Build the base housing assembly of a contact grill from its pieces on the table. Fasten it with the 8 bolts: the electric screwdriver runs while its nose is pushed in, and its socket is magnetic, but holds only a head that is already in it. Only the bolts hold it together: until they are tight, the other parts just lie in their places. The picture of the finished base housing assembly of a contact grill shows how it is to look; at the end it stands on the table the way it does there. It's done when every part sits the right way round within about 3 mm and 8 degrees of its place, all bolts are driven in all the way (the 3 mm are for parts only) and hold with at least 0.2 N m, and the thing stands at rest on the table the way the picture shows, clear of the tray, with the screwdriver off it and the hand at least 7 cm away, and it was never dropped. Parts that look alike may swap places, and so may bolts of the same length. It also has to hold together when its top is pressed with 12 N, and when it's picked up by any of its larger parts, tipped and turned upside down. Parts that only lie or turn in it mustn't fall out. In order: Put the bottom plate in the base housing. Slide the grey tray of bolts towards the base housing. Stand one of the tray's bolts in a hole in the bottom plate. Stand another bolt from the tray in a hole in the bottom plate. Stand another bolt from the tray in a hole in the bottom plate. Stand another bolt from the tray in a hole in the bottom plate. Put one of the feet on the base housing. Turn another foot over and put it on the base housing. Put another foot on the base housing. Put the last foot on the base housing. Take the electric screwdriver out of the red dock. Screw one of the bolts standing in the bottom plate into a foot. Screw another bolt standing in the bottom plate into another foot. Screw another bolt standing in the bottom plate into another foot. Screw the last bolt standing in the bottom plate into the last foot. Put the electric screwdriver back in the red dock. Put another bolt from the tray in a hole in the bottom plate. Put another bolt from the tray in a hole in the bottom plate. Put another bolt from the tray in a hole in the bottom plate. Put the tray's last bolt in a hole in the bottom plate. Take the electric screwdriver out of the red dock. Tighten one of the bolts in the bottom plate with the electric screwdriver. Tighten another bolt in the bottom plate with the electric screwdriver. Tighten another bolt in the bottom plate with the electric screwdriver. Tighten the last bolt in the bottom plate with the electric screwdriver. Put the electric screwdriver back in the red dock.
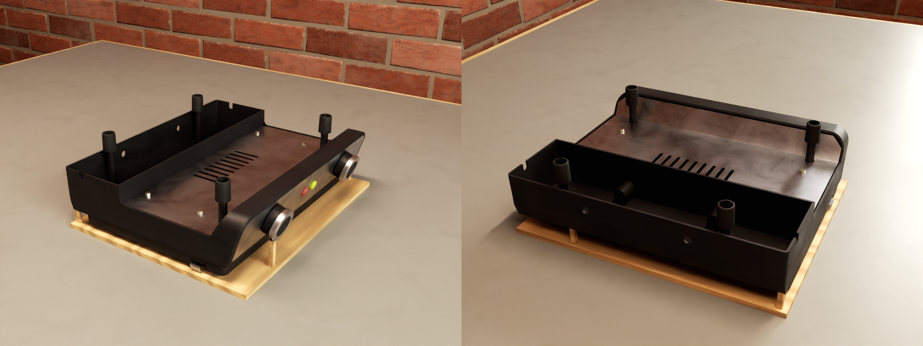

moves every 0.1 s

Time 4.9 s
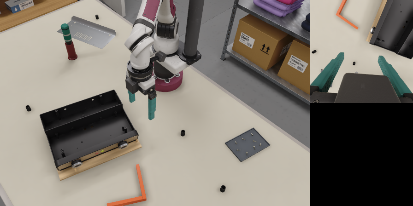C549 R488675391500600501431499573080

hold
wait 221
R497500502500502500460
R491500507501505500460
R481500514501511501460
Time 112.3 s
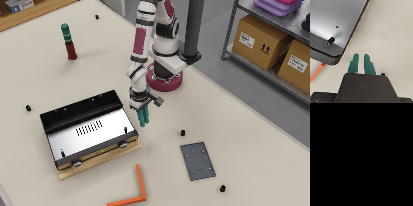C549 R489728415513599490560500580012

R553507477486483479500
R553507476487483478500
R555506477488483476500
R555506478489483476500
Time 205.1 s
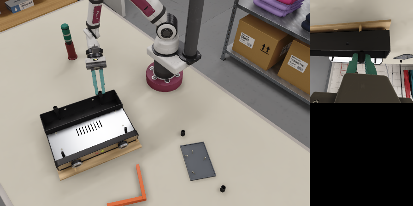C549 R441722450517559421597502522016

hold
hold
hold
hold
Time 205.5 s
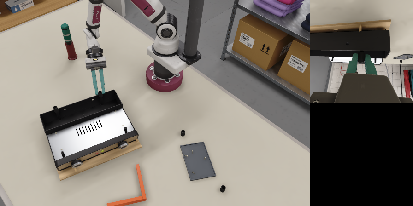C549 R441722450517559421597502522016

hold
hold
hold
hold
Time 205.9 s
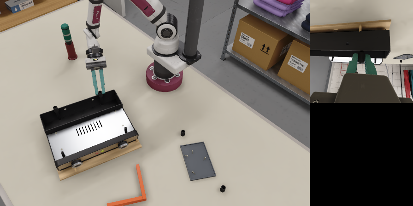C549 R441722450517559421597502522016

hold
hold
hold
hold
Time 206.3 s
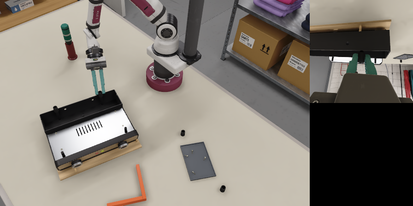C549 R441722450517559421597502522016

hold
hold
hold
hold
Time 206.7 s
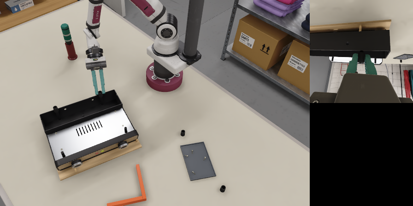C549 R441722450517559421597502522016

hold
hold
hold
hold
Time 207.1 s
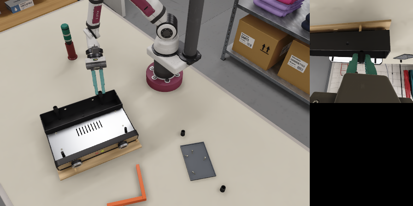C549 R441722450517559421597502522016

hold
hold
hold
hold
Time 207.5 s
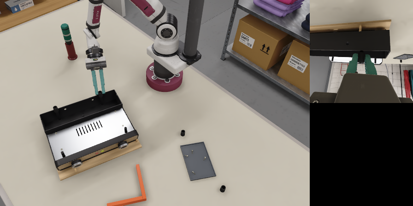C549 R441722450517559421597502522016

hold
hold
hold
hold
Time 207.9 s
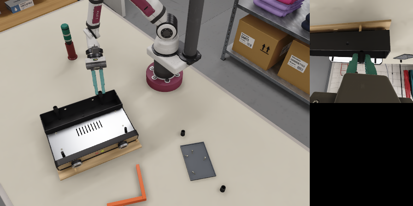C549 R441722450517559421597502522016

hold
hold
hold
hold
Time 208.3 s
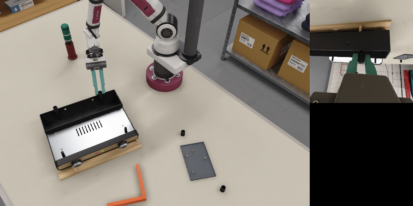C549 R441722450517559421597502522016

hold
hold
hold
hold
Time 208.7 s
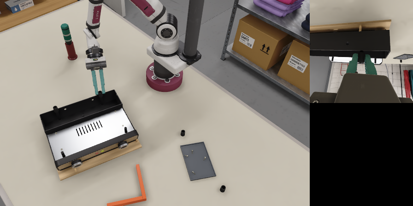C549 R441722450517559421597502522016

hold
hold
hold
hold
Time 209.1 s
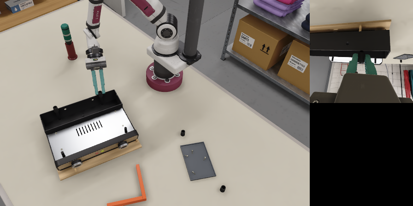C549 R441722450517559421597502522016

R500501500500500500514
R500501500500500500508
hold
hold
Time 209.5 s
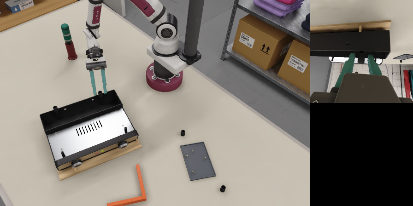C549 R441722450517559421597502522030

hold
hold
hold
hold
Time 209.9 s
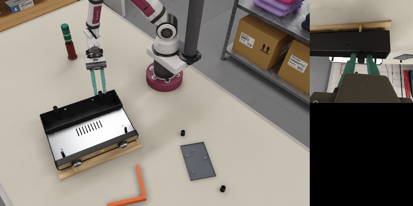C549 R441722450517559421597502522024

R500496501501498500500
R500488504502496500500
R501483498504491501500
R503486481506486502500
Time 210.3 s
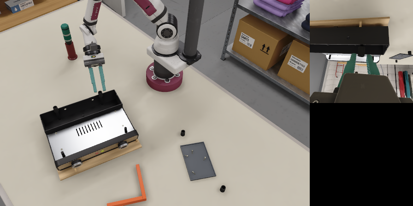C549 R441717449523563426595502531024

R507491464507482503500
R510495453507482503500
R515497450506483503506
R521499451506483503500
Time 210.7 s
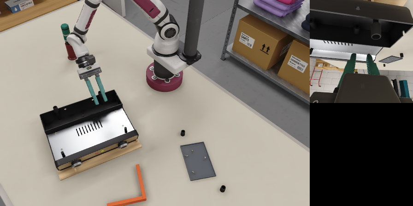C549 R446715430537571441584501554026

R528500456505483504500
R535502461505483505500
R542503466504483505500
R546503471504484505500
